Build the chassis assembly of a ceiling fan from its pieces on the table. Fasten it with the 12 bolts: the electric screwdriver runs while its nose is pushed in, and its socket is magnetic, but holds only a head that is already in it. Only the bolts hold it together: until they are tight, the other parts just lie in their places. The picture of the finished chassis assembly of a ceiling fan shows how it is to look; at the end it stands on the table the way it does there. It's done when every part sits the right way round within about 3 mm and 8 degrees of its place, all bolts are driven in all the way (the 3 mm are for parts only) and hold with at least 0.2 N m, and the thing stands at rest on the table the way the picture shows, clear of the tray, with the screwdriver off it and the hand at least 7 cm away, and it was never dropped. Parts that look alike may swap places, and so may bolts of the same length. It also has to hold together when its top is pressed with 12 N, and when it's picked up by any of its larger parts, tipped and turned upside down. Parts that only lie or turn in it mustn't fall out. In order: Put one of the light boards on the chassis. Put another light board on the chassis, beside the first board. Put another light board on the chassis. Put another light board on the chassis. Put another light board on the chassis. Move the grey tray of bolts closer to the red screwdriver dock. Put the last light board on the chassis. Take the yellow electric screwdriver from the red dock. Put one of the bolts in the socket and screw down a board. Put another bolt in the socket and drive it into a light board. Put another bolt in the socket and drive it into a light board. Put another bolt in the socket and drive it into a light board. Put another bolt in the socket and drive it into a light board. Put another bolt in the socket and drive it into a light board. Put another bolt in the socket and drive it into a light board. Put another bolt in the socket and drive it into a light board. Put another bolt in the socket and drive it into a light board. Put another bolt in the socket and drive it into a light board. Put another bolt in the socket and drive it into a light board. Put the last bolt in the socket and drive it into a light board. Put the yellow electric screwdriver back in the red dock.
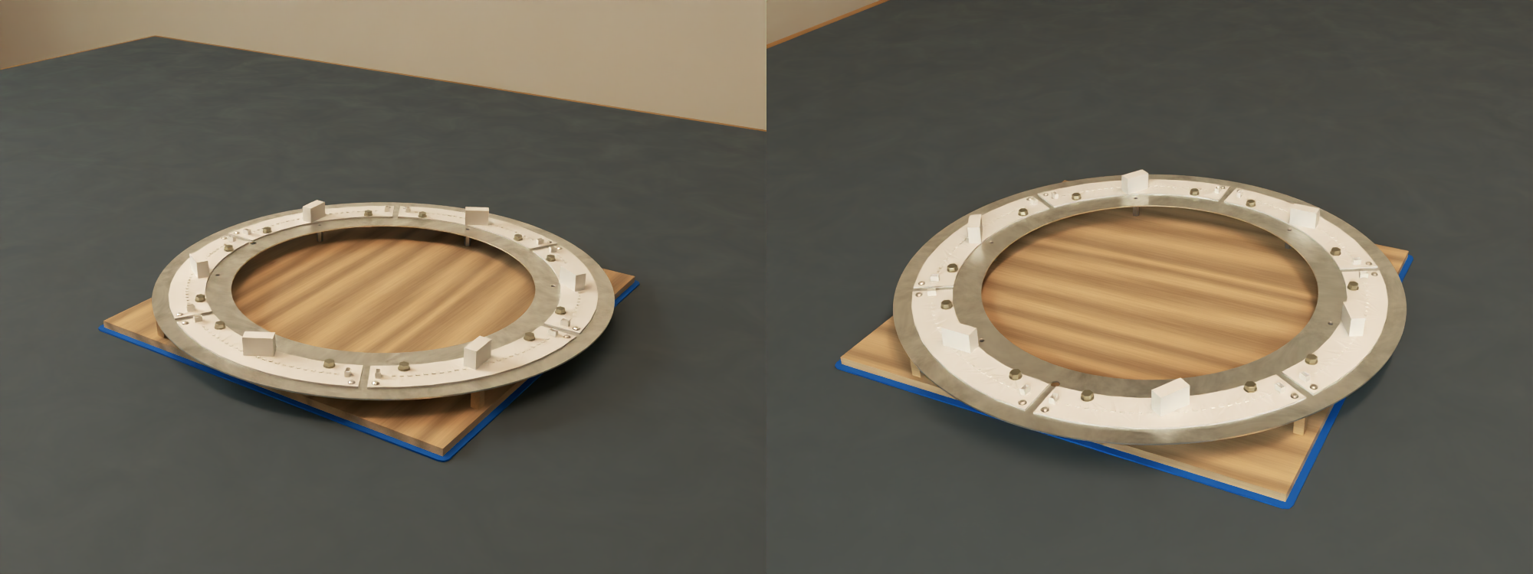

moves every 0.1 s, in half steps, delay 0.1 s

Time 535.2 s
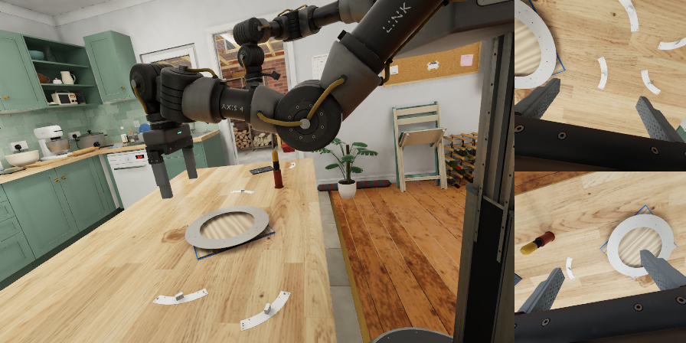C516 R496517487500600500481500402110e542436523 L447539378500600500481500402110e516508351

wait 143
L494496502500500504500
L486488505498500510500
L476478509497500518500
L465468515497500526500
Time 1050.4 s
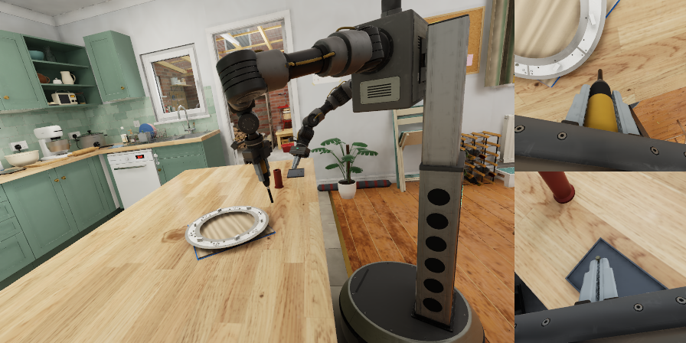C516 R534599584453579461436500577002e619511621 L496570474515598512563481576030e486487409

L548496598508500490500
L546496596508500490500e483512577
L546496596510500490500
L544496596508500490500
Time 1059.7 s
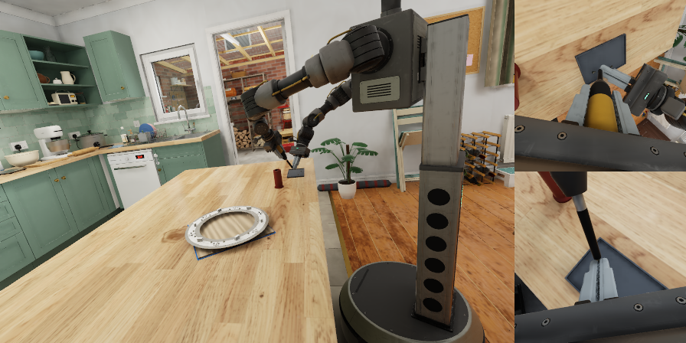C516 R534599584453579461436500577002e619510621 L520575573544582537551444565030e495502488

L502504502
L504506502
L506508504
L506508504
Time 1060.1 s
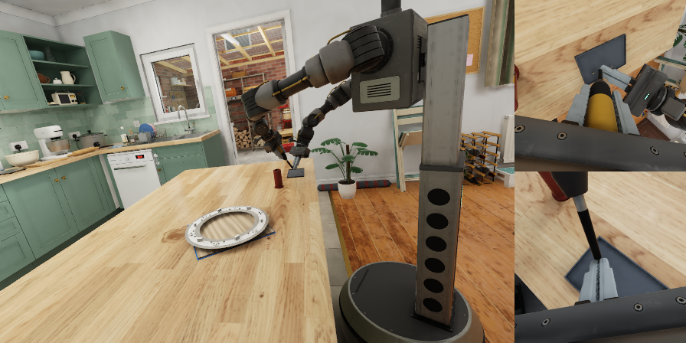C516 R534600584453580461436500577002e619510621 L521575573544582537551444565030e496502488

L506508504
L506508502
L504506502
hold
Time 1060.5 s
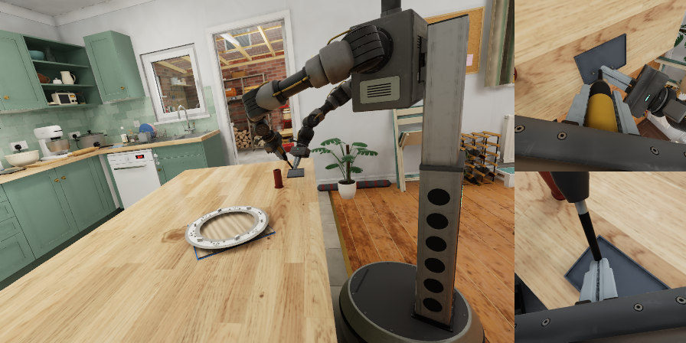C516 R534600585454580462436500577001e619511621 L521576574544582537551444565030e496502489

hold
L502500500
L502498500
L502498500
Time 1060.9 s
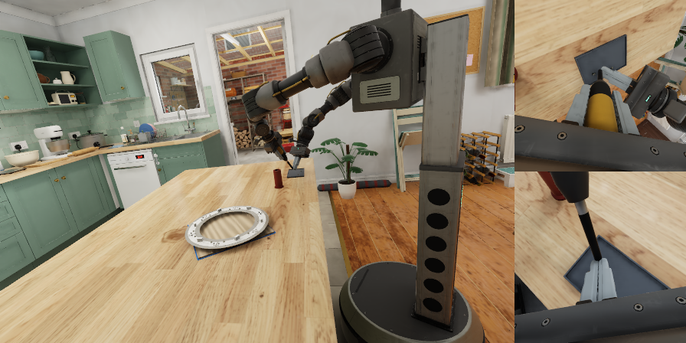C516 R534600585453580462436500577000e619510621 L521576574543582537551444565030e496503489

hold
hold
hold
hold
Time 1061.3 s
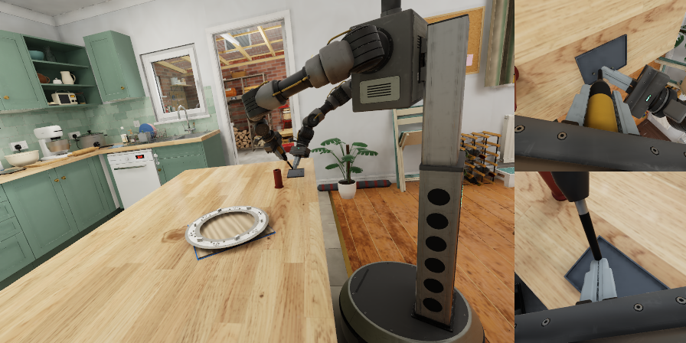C516 R534600585453580461436500577000e619510621 L521576574543582536551444565030e496502489

hold
hold
hold
hold
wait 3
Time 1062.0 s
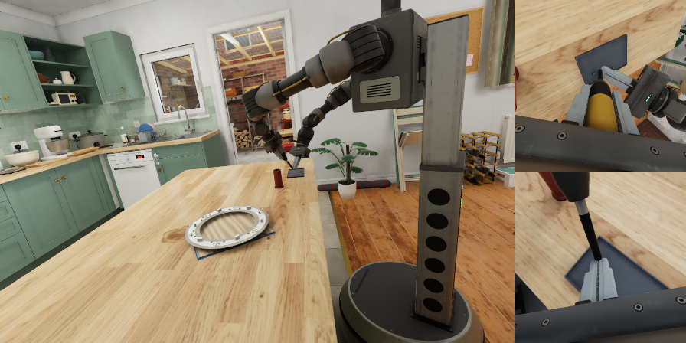C516 R534600584453580461436500577001e619510621 L521576574543582536551444565030e496502489

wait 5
L502498500
L500496500
R498496496500500502514 L500494500
R498498498500500502512
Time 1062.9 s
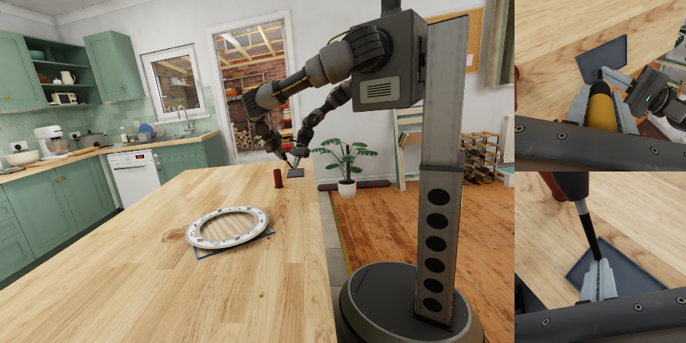C516 R534600584453579461436500577001e619510621 L521576573543582536551444565030e496502489

hold
hold
hold
hold
R502500498502498498500 L498496498
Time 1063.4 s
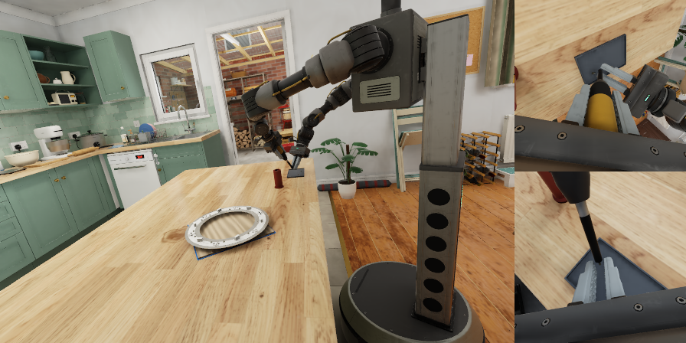C516 R534599584453579461436499577013e619511621 L521576574544582537551444565030e496502488

R504502498506498494500 L496490496
R506504498512496491500 L497486486
R510506498523492483500 L501484466498500502500
R512508497529488477500 L506486442496500506500
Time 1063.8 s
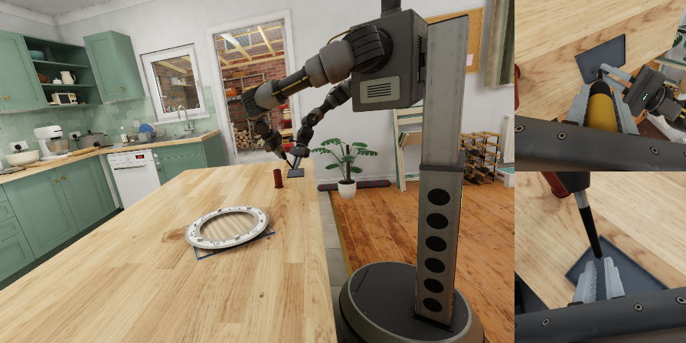C516 R535600584456583464435498576013e617509620 L520574572544582537551444565030e495501487

R514510499531486473500 L513488416494500508500e467490437
R516510499531484471500 L518494399492500510500
R516508499533484471500 L519498391490500510500
R516508501531484469500 L511502390490500510500
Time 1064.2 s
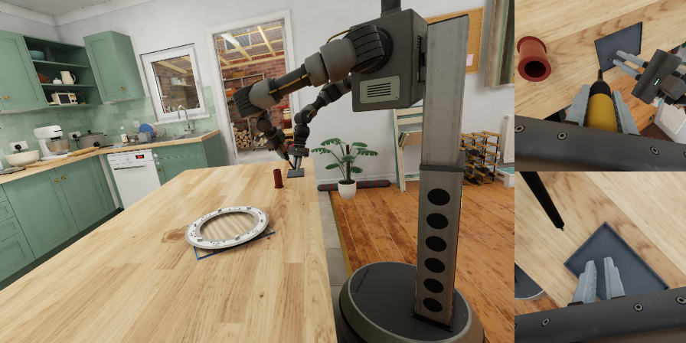C516 R537602584476595480427495568013e604502614 L523572556538586533554450568030e488500473

R516508501529486469500 L497498390490500510500
R512506498525488473500 L482496391490502510500
R510504498519490481500 L470494397490502510500
R506502500510494488496 L464494400490500510500
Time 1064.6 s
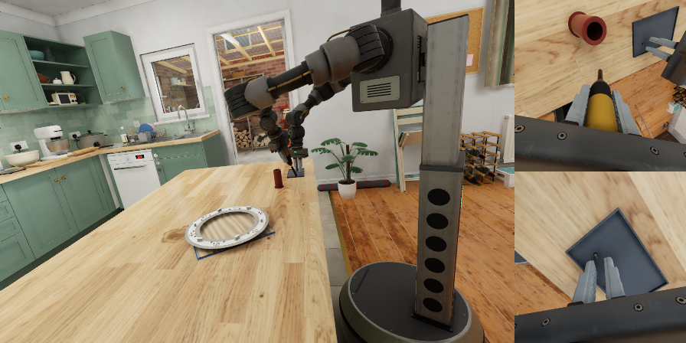C516 R541604584498600500419498559013e589499602 L522572532531591527558460571030e483498456

R504502502504498494500 L462494402490500510500
R502500502 L462494400490500512500
L458492402492500512500e497470424
L454492400492500512500
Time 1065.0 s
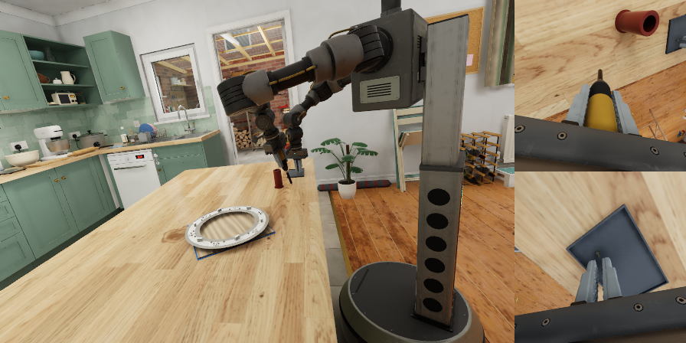C516 R541604584503600504418500557008e585499598 L514571510523595520561470574030e482494440

L450492396490500510500
L450494394490500510500e511470418
L452496394490500512500e513464420
L454496400490500512500
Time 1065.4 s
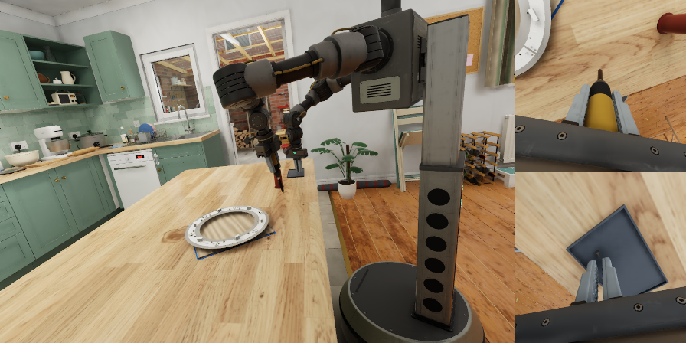C516 R541604584503600504418500557008e585499598 L504569488516598513563480575030e483487421

L454496404492500510500
L452496406492500510500e527482429
L450496406492500510500
L450496406492500508500
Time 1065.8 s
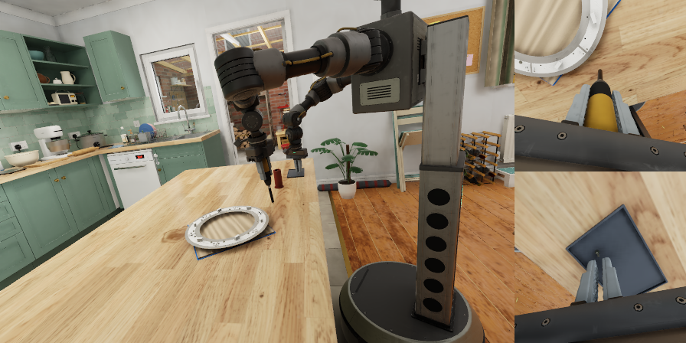C516 R541604584503600504418500557008e585499598 L492569464507600506564491576030e490482401

L448496408494500508500
L451500420494500508500
L463512436494500508500
L476520457
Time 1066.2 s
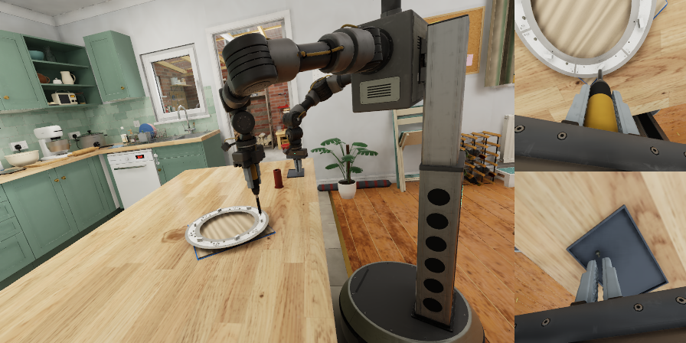C516 R541604584503600504418500557008e585499598 L482569447502600502564497577030e495481391

L489520480
L498514496
hold
hold
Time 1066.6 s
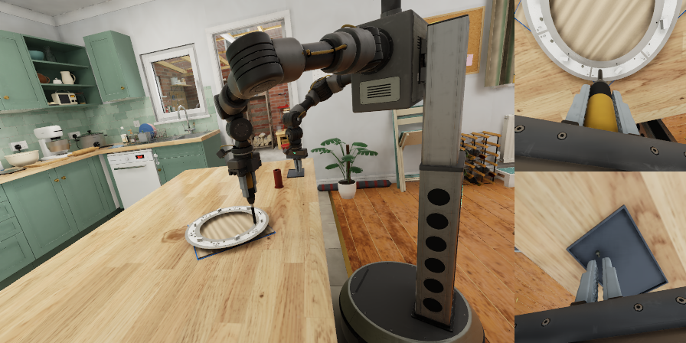C516 R541604584503600504418500557008e585499598 L479573441500600500564500577030e497482388

hold
L500498500
hold
hold
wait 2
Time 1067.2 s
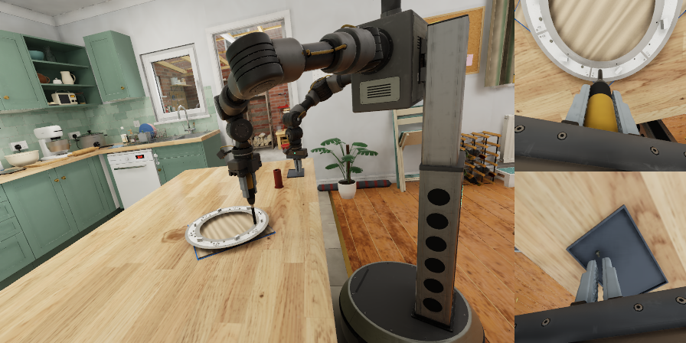C516 R541604584503600504418500557008e585499598 L479573441500600500564500577030e497482388

hold
hold
hold
hold
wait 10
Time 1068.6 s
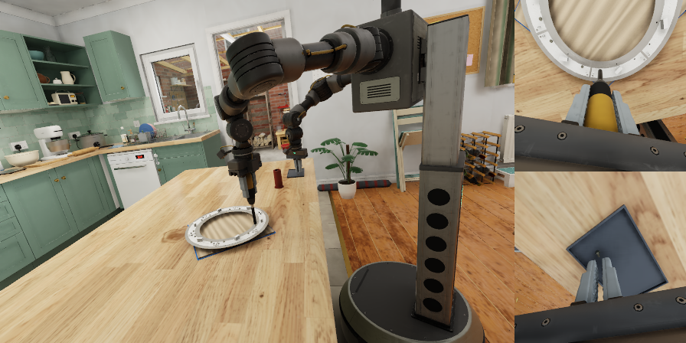C516 R541604584503600504418500557008e585499598 L479573441500600500564500577030e497482388

hold
hold
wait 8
R502504500 L502500502
R502510500 L502504502498500502500
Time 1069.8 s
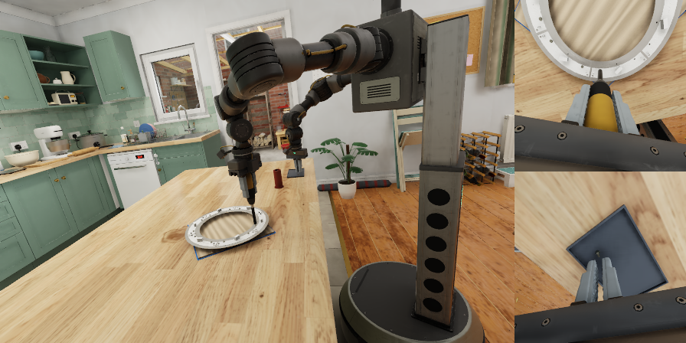C516 R541604584503600504418500557008e585499598 L479574441500600500564500577030e497482388

R502514500 L502504500
R500514500 L502502500500500500500
R500510500
R500506500 L502500498
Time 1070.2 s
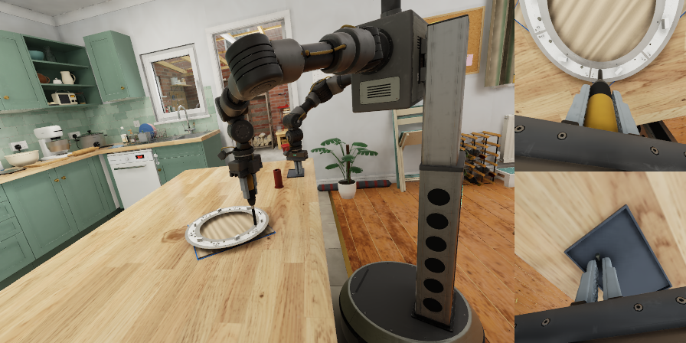C516 R541607584503600504418500557008e585501597 L479575441500600500564500577030e497482389

L502500498
R502500500500500500503
R502500500500500500503
R500500500500500500503 L502500502
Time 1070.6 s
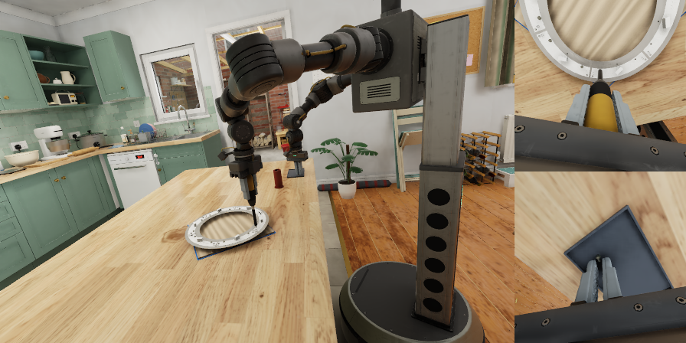C516 R541608584503600504418500557011e585501597 L479575441500600500564500577030e497482388

R500500500500500500496 L500500502
R502498498
R500500498
R498500498500500500504
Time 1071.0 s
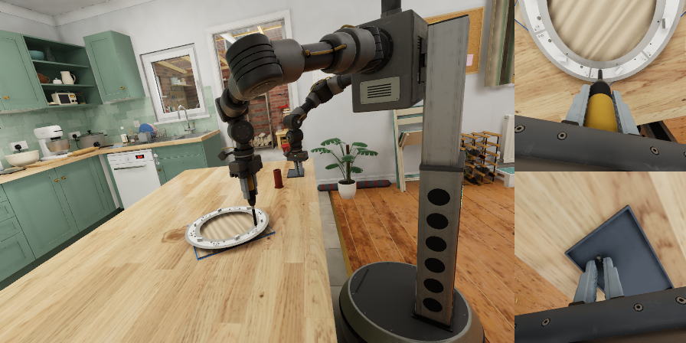C516 R542608583503600504418500557011e585501597 L479575441500600500564500577030e497482389

L502502500
R500502498
hold
hold
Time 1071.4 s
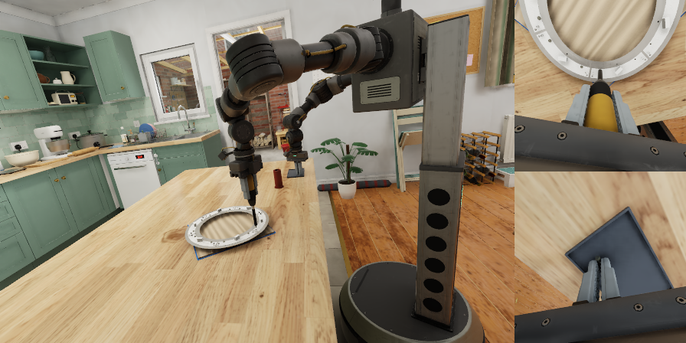C516 R541608583503600505418500557005e585501596 L480575441499600500564501577030e497482389

R500502500500500500495
hold
L500502500
hold
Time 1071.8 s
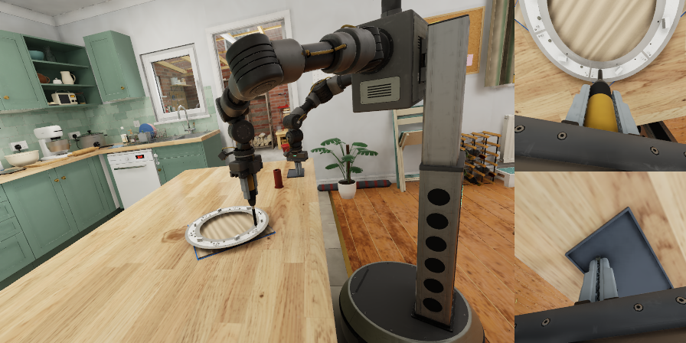C516 R541608583503600505418500557002e585502596 L480575441499600500564501577030e497482389

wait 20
R500500500
R500496500 L500498500
R500490500500500502500 L502496500
R500482500496502506500
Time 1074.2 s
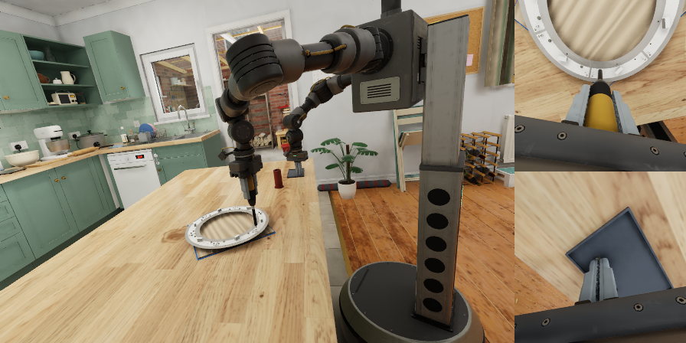C516 R541607583503600505418500557002e585501597 L480575441500600500564500577030e497482388

R498478500492504512500 L502498502
R494482502483510517500 L500500502
R488488502477512523500 L500500500
R486492501471514529500
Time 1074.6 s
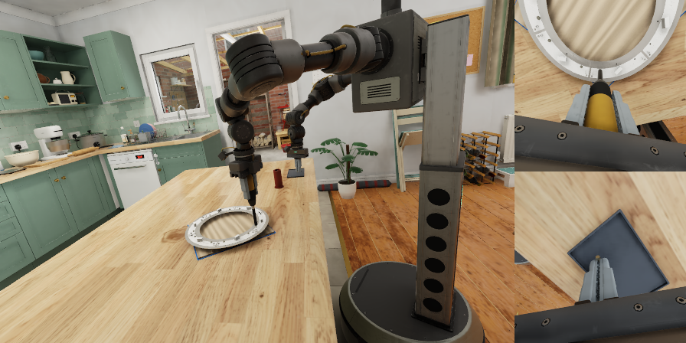C516 R540603583491599494422496562002e593499607 L480575441500600500564500577030e497482389

R484492501469516531500
R486492501469516529500 L502500500
R486490499469514527500 L502500502
R486490501469512527500
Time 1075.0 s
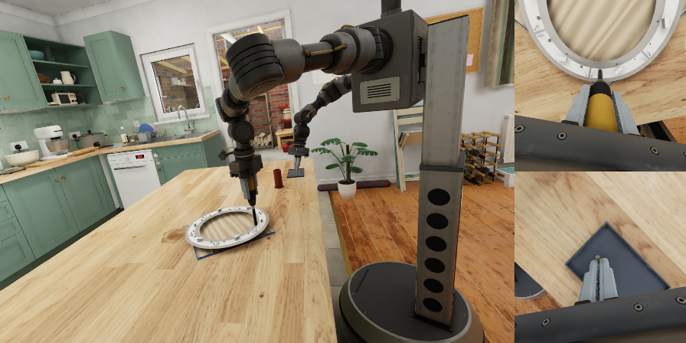C516 R537602583471593477429495570002e605503615 L480575441499600500564500577030e497482388

R486488503471512525500 L500500502
R490490504475510519500 L498500502
R494494502483506513500 L496500502
R498498500492502508500
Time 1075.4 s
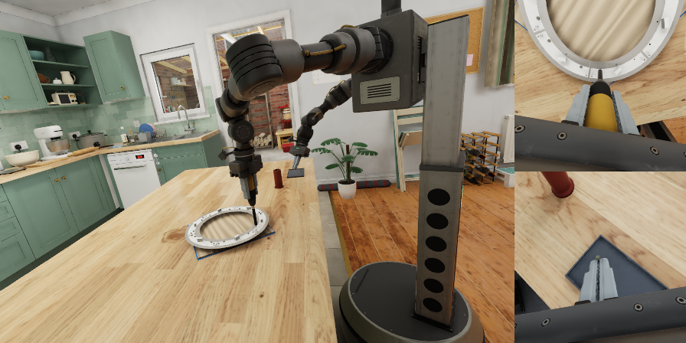C516 R534599584455581463435499576002e617509621 L479575442500600500564500577030e496483389

L498500498
L500500496
L502500496
hold
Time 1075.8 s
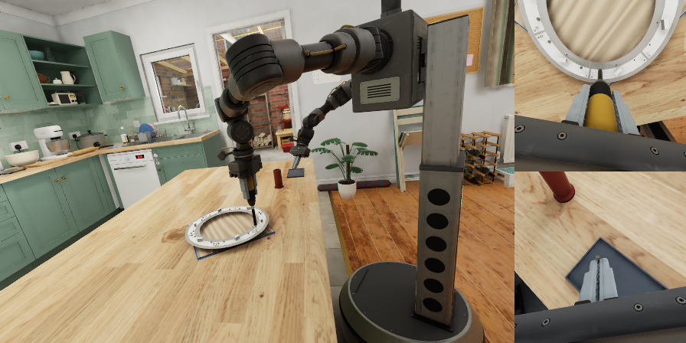C516 R534599584453579461436499577002e620511621 L479575441500600500564500577030e497482389

L502502500
hold
hold
hold
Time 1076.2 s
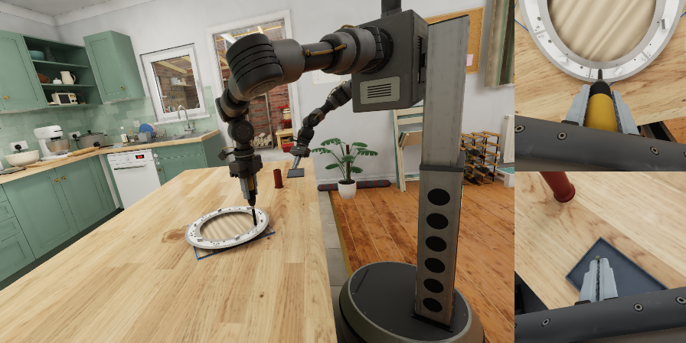C516 R534599584453579461436499577002e619511621 L479575441499600500564501577030e497482389

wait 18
L500498498
L502496498
L502498500
R500498500 L502500500
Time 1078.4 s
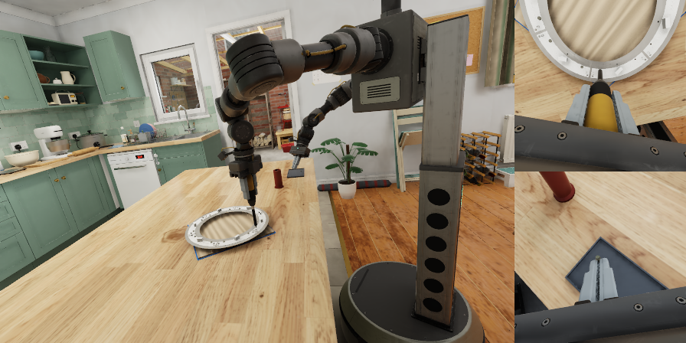C516 R534599584453579461436499577002e619511621 L479575441500600500564500577030e497482388

L500502498
hold
L502502500
L502502502
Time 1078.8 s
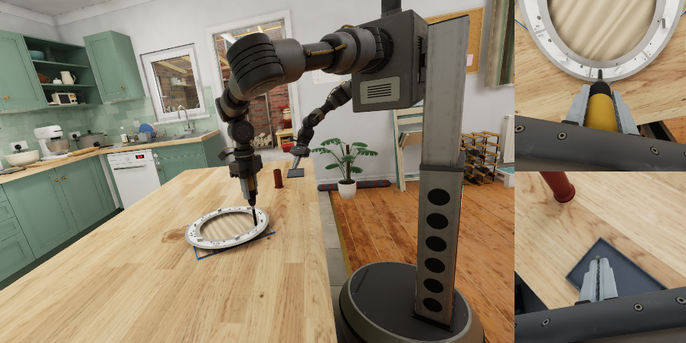C516 R534599584453579461436499577002e619511621 L480575441500600500564500577030e497482388

L502502504
hold
L500500504
L498500504
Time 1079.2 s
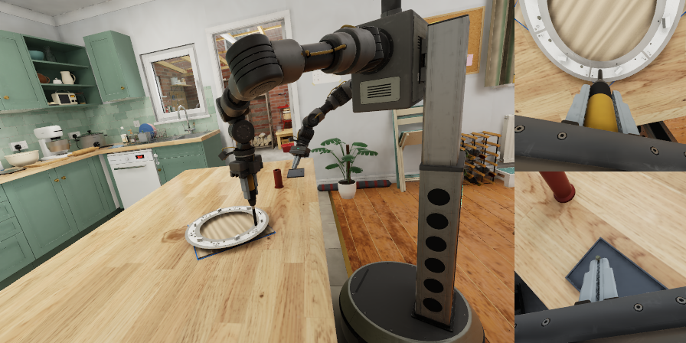C516 R534599584453579461436499577002e619511621 L480575441499600499564501577030e496483389

L496500502
hold
L498502500
L500500496
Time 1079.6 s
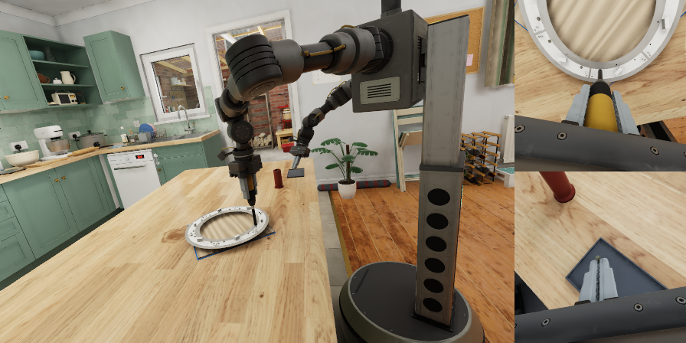C516 R534599584453579461436499577002e619511621 L479575441500600500564500577030e496483389

L502500496
hold
L502502500
L502504500
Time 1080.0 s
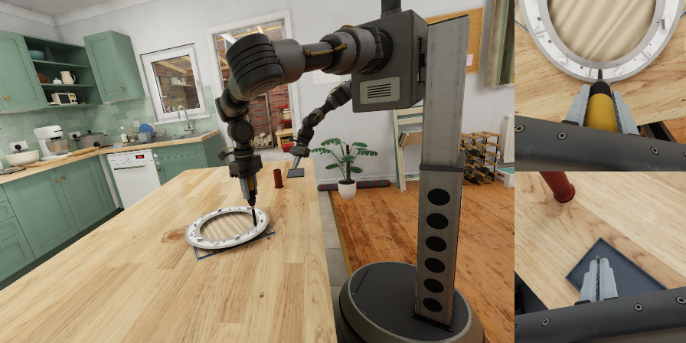C516 R534599584453579461436499577002e619511621 L479575441499600500564500577030e497482388

hold
hold
hold
hold
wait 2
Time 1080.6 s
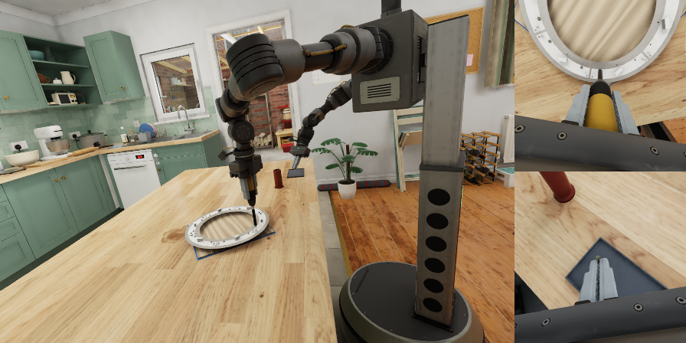C516 R534599584453579461436499577002e619511621 L479575441499600500564501577030e497483388

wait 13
L502502500
L502498500
L502496498
L500500500
L500502500
L502500498
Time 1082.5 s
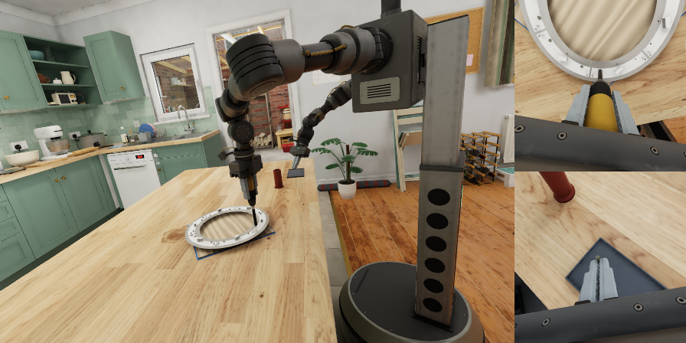C516 R534599584453579461436499577002e619511621 L479575441500600500564500577030e497483388

L502498498
L504498500
L504498504
hold
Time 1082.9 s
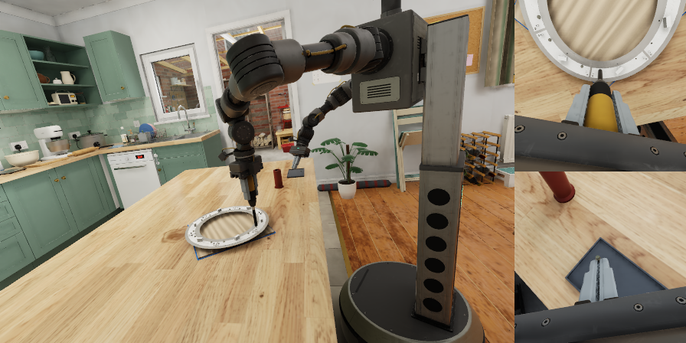C516 R534599584453579461436499577002e619511621 L480575441499600500564500577030e497483388

L502496506
L498496504
L496496504
L496498500
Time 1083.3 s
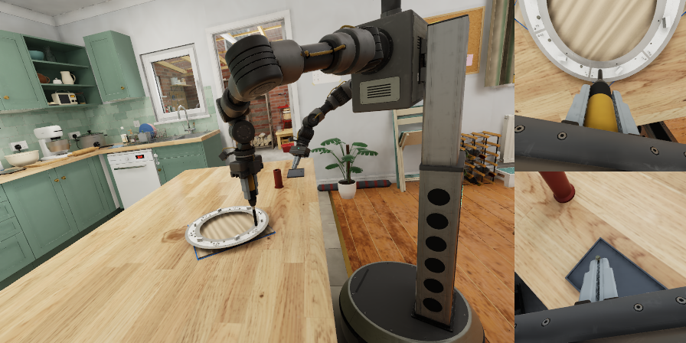C516 R534599584453579461436499577002e619511621 L480575441499600499564501577030e496483389

L496498498
L498498496
L500496496
L502498496
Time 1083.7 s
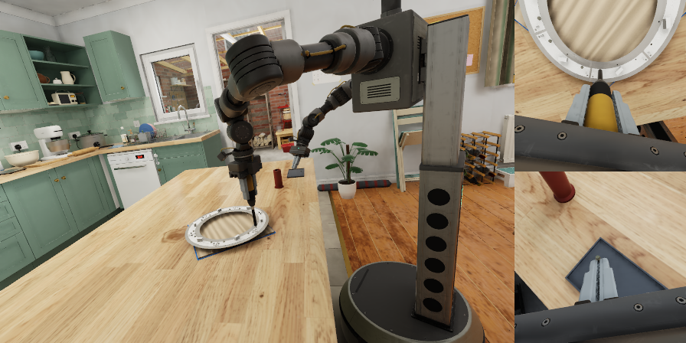C516 R534599584453579461436499577002e619511621 L479575441500600500564500577030e497483389

hold
L502500500
L502500502
L502500502
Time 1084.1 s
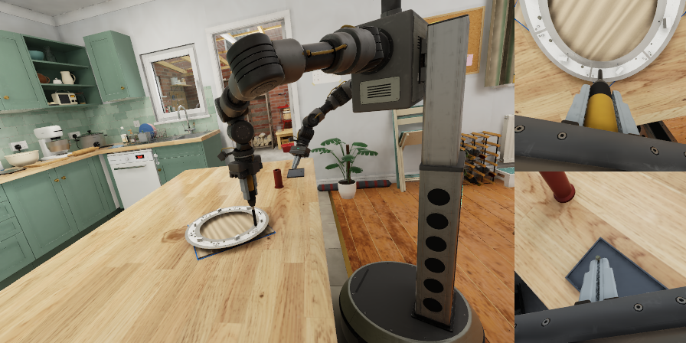C516 R534599584453579461436499577002e619511621 L479575441500600500564500577030e497483388

hold
hold
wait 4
L500500500
L500502500
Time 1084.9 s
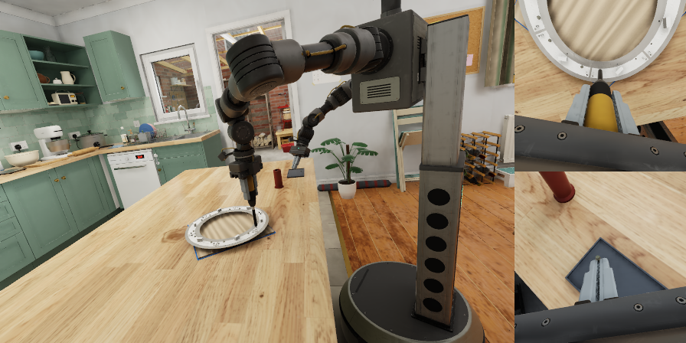C516 R534599584453579461436499577002e619511621 L479576441500600500564500577030e497483388

L500506502
L500506502
L500506502
L500508500
